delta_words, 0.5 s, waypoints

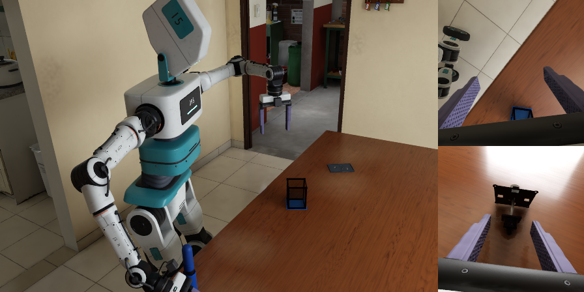R -48 901 816, 83 52 -22, -26 0 -97, 69. L 217 700 1709, 0 100 0, 98 0 21, 109. Base. Camera 1700, -2 41 91, 100 5 0

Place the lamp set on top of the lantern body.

R right 24 down 14 near 5 tipaway 0 close 12 L right 0 B500500500
